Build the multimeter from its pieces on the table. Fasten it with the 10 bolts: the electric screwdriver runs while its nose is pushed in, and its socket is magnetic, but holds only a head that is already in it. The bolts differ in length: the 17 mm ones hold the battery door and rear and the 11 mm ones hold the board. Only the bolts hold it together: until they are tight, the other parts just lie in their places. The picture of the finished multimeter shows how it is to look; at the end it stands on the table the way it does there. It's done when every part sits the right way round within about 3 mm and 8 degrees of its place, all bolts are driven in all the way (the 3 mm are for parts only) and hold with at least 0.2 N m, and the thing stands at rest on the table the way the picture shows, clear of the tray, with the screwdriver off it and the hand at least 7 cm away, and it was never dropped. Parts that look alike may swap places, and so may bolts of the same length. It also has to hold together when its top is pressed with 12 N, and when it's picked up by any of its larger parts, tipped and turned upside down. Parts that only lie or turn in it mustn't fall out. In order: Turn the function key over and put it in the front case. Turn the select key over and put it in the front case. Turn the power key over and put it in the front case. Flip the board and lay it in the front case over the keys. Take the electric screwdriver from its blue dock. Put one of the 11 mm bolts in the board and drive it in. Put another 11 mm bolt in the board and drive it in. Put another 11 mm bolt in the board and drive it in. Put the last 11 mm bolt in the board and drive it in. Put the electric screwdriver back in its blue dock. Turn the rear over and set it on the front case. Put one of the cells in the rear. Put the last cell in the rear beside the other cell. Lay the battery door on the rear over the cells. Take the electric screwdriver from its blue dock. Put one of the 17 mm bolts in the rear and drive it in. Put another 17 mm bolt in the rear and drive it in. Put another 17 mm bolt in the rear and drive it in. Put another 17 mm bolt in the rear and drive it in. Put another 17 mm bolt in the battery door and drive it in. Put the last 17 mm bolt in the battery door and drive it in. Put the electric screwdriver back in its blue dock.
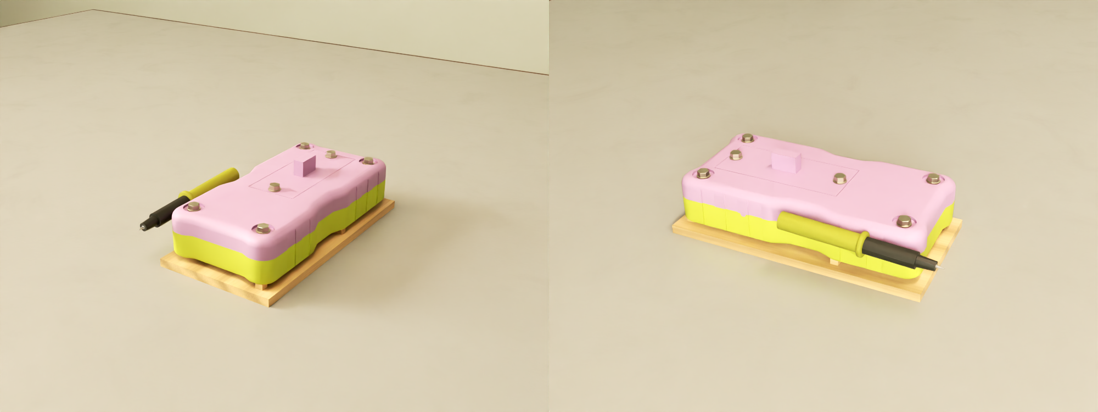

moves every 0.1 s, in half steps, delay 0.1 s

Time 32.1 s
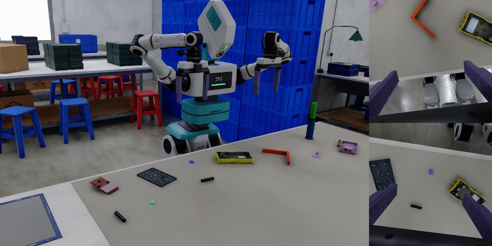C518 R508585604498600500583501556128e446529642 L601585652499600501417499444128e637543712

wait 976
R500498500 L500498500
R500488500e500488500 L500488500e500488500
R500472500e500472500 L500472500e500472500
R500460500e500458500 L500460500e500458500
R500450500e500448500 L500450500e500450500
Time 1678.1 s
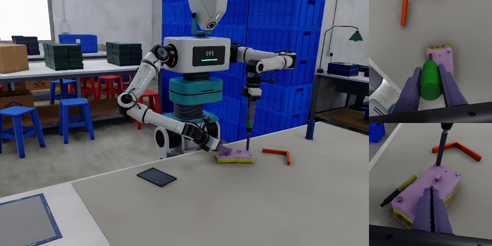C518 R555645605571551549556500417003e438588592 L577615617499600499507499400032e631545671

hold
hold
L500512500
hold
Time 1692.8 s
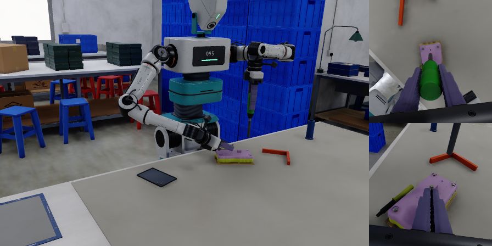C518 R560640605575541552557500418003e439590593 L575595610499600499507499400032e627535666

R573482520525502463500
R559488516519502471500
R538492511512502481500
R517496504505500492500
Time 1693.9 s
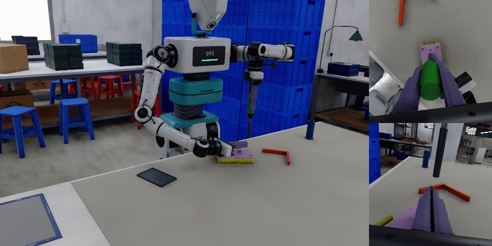C518 R575637609582510557557500418003e455605603 L575595610499600499507499400032e627535666

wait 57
R503498501
R504496500497500503500
R509492501495500508500
R511486500493500511500
R510484498493500509500
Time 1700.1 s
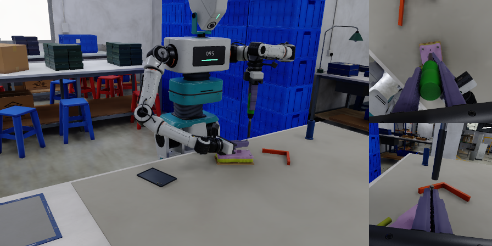C518 R576635609581515556557500418003e455603601 L575595610499600499507499400032e627535666

R506486500496500506500
R503490501497500503500
R501494502
R499494498
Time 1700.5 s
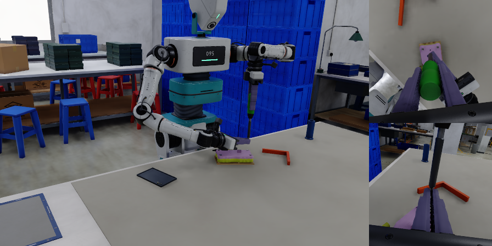C518 R578633609580521556557500418003e454601598 L575595610499600499507499400032e627535666

R497496499502500499500
R499496498503500497500
R500498500507500491500
R501496502508500486500 L501500502500496500500
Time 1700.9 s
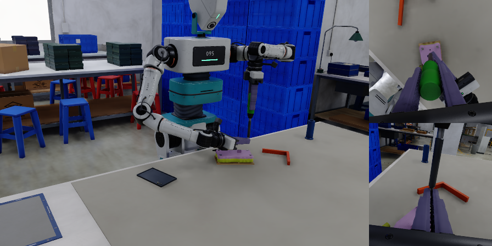C518 R577632609581519556557500418003e454601598 L575595610498600499507499400032e627535666

R503496501507502489500 L503500501500486500500
R503496503506500493500 L503500501502474499500
R503496501503500497500 L500502500502458499500
L500502500500446500500
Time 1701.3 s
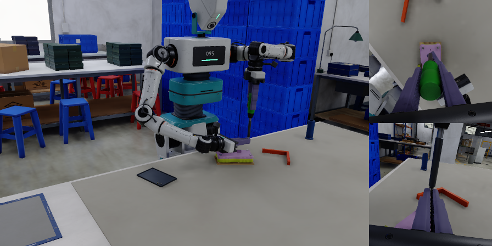C518 R578632610582510557557500418003e456604601 L575595610498600499521500402032e627535666

R500496500 L498502501500442500500
L498502501500440500500
L500502500500440500500
L500502500500440500500
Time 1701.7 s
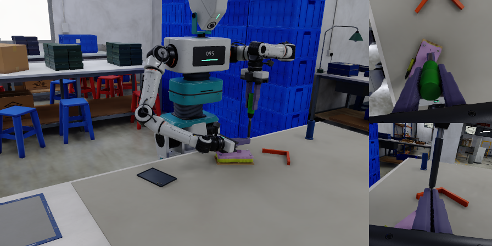C518 R578632609582511556557500418003e456604601 L576595609499600498562499421032e627535666

L500502500500440500500
L500502500500444500500
L500502500500452500500
L500502500500470500500e500492500
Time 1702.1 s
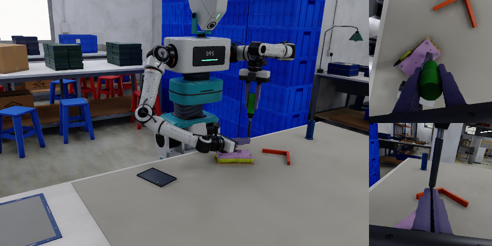C518 R578632609582511556557500418002e456604601 L577595608500600498589500454032e627534666

L500502500500496500500
L500502500500512500500
R500496500 L498502501500516500500
R500494500 L498502501500512500500
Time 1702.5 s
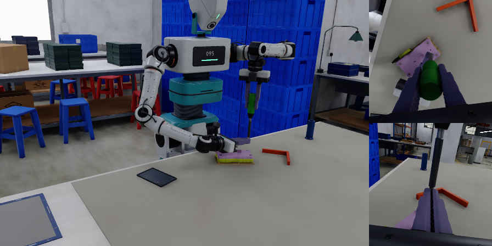C518 R578632609582511556557500418002e456604601 L577595608500600498590500457032e627533666

hold
L500502500
R500496500 L500502500500502500500
hold
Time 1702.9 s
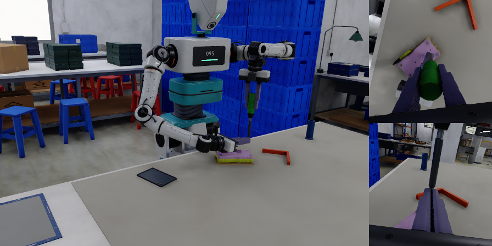C518 R578632609582511556557500418002e456604601 L577595608500600498589499454032e627533666

hold
hold
hold
hold
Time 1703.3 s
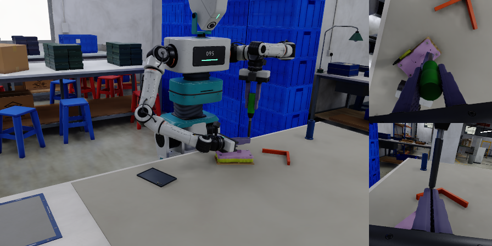C518 R578632609582511556557500418002e456604601 L577595608500600498589499454032e627533666

hold
hold
hold
hold
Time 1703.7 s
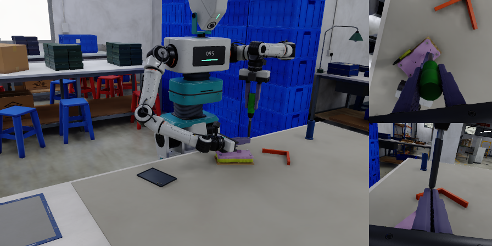C518 R578632609582511556557500418002e456604601 L577595608500600498589499454032e627533666

hold
hold
hold
hold
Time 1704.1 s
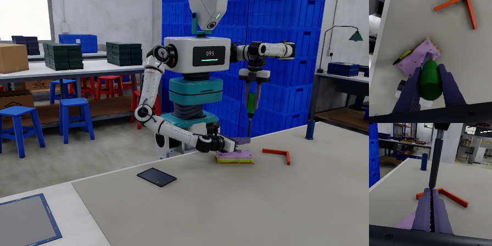C518 R578632609582511556557500418003e456604601 L577595608500600498589499454032e627533666

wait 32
L500504500500502500500
R500498500 L500504500500504500500
R500500500 L498502501500514500500
L498502501500532500500
L498502501500544500500
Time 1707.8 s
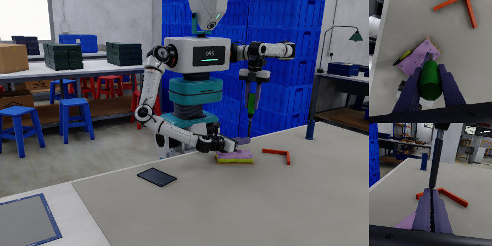C518 R578632609582511556557500418003e456604601 L576595608500600498586499450032e627533666

L500502500500550500500
L500502500500554500500
L498502501500556500500
L497498499500556500500
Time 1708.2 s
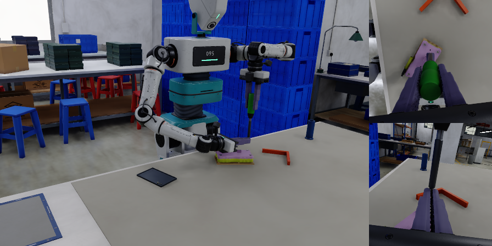C518 R578632609582510556557500418003e456604601 L576595609499600498562499422032e627534666

L497498499500554500500
L500498500501554502500
L500498500501554502500
L500498500500548500500
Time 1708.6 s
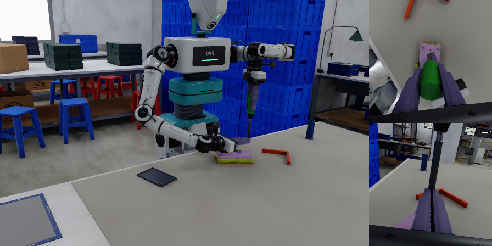C518 R578632609582510556557500418003e456604601 L575595609499600499525499403032e627535666

L498498501500538500500
L500498500500522500500
R500500500 L500498500501500502500
R500498500 L500498500501486502500
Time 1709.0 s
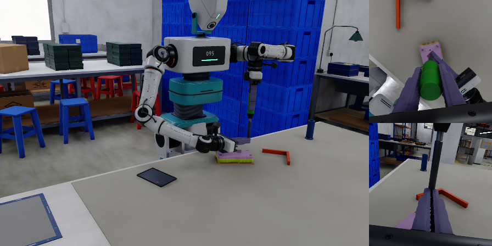C518 R578632609582510556557500418003e456604602 L575595610499600499496499400032e627536666

L500498500500484500500
L500498500500488500500
R500498500
L500500500
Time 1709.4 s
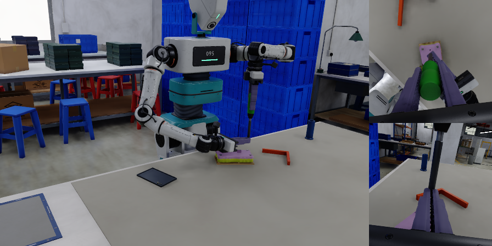C518 R578632609582510556557500418003e456604601 L575595610498600499506499400032e627536666

hold
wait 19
R500500500500500500514
R500500500500500500511
hold
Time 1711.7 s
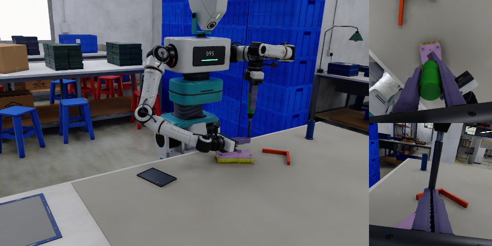C518 R578631609582511556557500418007e456604601 L575595610498600499507499400032e627536666

hold
hold
hold
hold
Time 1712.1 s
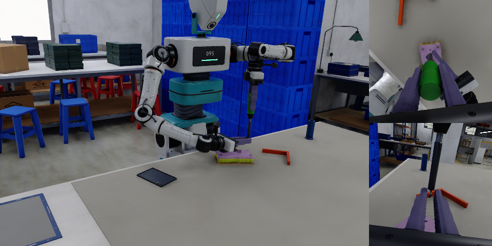C518 R578631609582510556557500418014e456604601 L575595610498600499507500400032e627536666

hold
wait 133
R492500496e495494493
R483500489500500500496
R472502476497502503500 L500500500
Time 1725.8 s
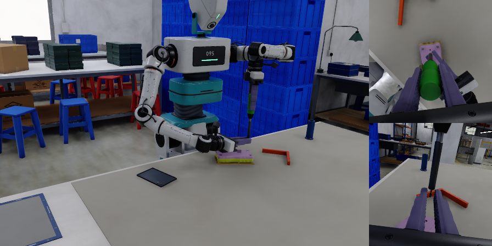C518 R577632609582511556557500418014e455603601 L575595610498600499507499400032e627536666

R463506465495508508500 L500502500
R461512453488516519506 L501514502
R461518442482526532500 L501530502
R461520436481530541500 L501542502
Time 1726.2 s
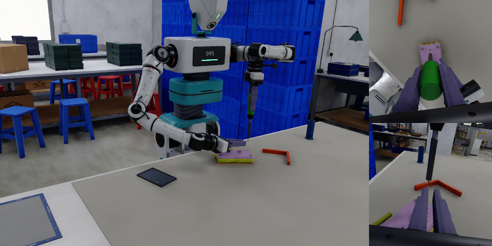C518 R570633602584520550551500414010e447599598 L575597610498600499507499400032e627537666

R460520434482532543500 L500546500
R462518437484532542500e472404442 L501538502
R463514446489530540500 L501526502
R461514446493528539500 L500516500
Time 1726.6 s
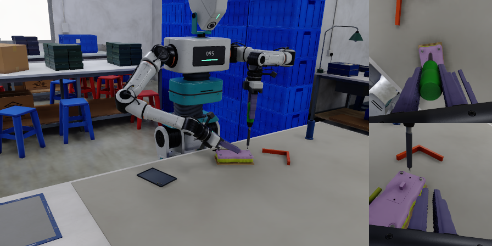C518 R562638588581552525529500404010e436581587 L576606610498600500507500400032e628541666

R457516441494530543500e504470483 L500508500
R453516436494534547500
R452516435497538548500
R450514440502544544500
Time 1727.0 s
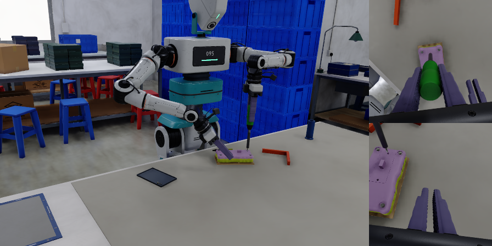C518 R552641575564577505506501400010e436572582 L576609610498600499507500400032e628543666

R443514449506558534500
R436512460506572523500
R432512466506582517500
R433510469507588512500
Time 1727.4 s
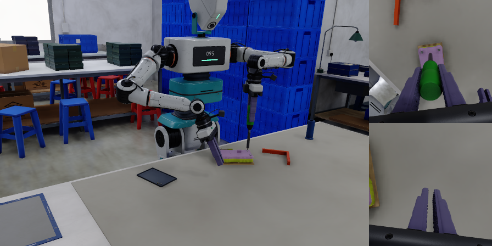C518 R539644564540591486464502407010e439571581 L576609610498600499507500400032e628543666

R432510472508590510500e503508503
R431510475510590509500
R431510476512588508500
R432510478513588506500
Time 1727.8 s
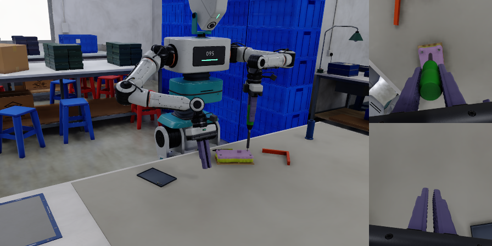C518 R523646557518594472413502450010e439573582 L576609610498600499507499400032e628543666

R433510480513588501500
R434510482513588500500
R433510480513588500500
R437508479512588498500
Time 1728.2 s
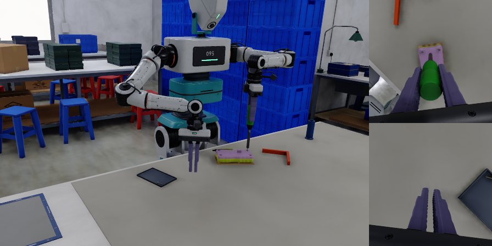C518 R507648553498597477401502515010e438575583 L576609610498600499507499400032e628543666

R438510483511588494500e477492506
R440510482510588492500
R440510482509588490500
R442510481507588489500
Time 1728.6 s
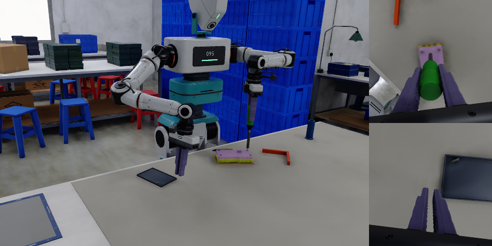C518 R493651550491599490433501574010e433574585 L576609610498600499507499400032e628543666

R444510480504588488500
R447508479502582489500
R458506484501564491500
R470504488500544494500
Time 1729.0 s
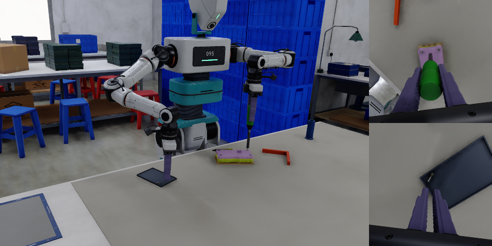C518 R481653547496600498493501600010e424572589 L576609610498600499507499400032e628543666

R485502493499522498500
hold
hold
hold
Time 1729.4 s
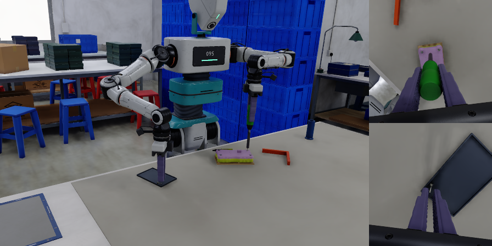C518 R477653546499600499514502599010e421570590 L576609610498600499507500400032e628543666

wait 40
L500500500
L500502500
L500504500
L499504498
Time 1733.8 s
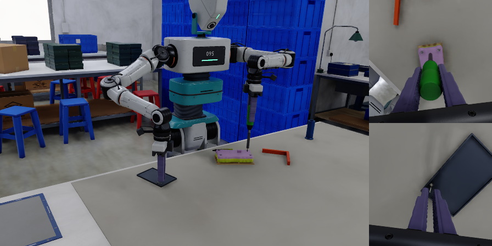C518 R477653546499600499513502599010e421570590 L576609610498600499507500400032e628543666

L499504498
L500504500
hold
L500502500
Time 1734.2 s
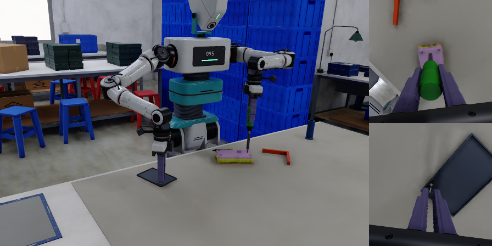C518 R477653546499600499513502599010e421570590 L576611610498600499507500400032e628544666

hold
hold
hold
hold
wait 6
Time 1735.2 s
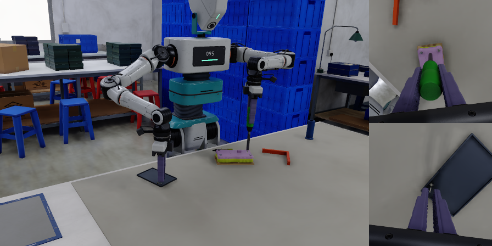C518 R477653546499600499513502599010e421570590 L576611610498600499507499400032e628544666

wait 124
R500500500500500500497
R496500500
R493502498
R488502496
R484502497
R486504497
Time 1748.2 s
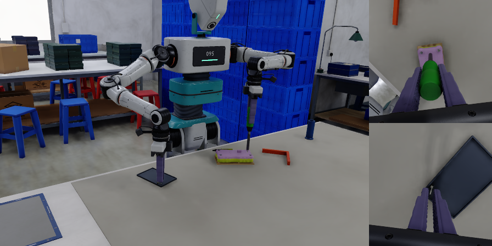C518 R476654545498600499513502599010e421570591 L576611610498600499507499400032e628544666

R490506497500500500497
R495508498
R498508501
hold
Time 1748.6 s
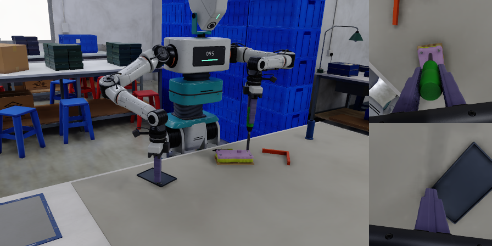C518 R473655545498600499513501599000e420569591 L576611610498600499507499400032e628544666

hold
R500500500
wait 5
R500502500
R500506500
R500506500
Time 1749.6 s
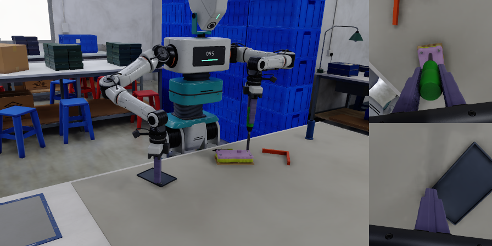C518 R473656545498600499513501599000e420570591 L576611610498600499507499400032e628544666

R500506500
R500506500
R500500500
R500498500
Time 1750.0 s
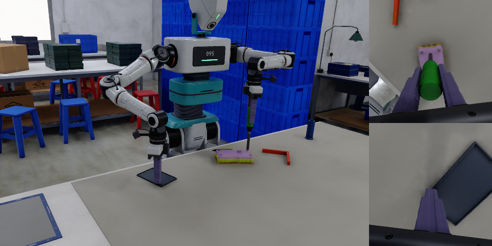C518 R473656545498600499513502599000e420570591 L576611610498600499507499400032e628544666

hold
hold
hold
hold
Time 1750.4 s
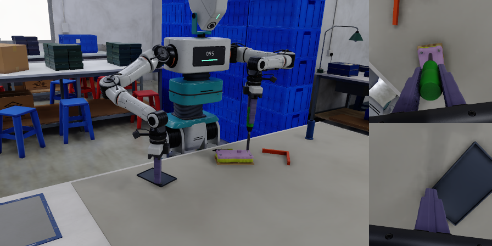C518 R473656545498600499513501599000e420570591 L576611610498600499507499400032e628544666

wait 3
R500498500
hold
R501500502
R500502504
R498502507
R497500510
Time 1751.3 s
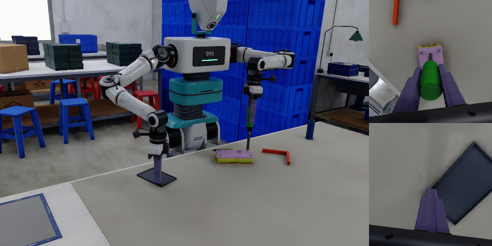C518 R473656545498600499513501599000e420570591 L576611610498600499507499400032e628544666

R499500513
R499500515
R499500515
R499500513
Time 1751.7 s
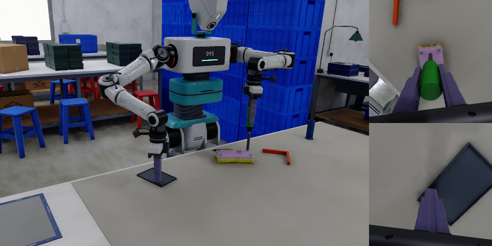C518 R473656548498600499513502599000e419569592 L576611610498600499507500400032e628544666

R499500513
hold
R501498504500500500514
R501494502500500500510
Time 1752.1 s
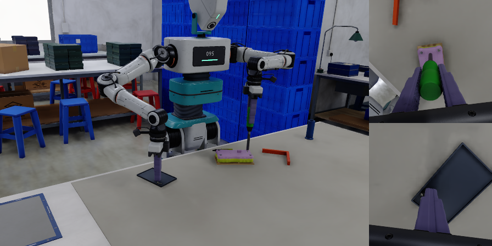C518 R473656551498600499513502599000e417568593 L576611610498600499507500400032e628544666

R504490499
R513488495
R521490492
R521494492
